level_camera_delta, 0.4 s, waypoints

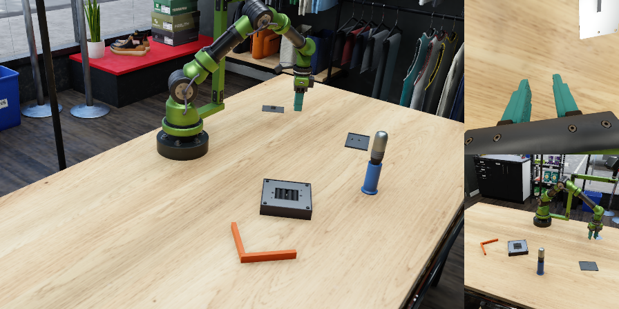R 280 664 1633, 0 100 0, 11 0 99, 35. Camera 732, 2 48 88, 100 -5 0

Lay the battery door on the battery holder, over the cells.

R426513610500500500500
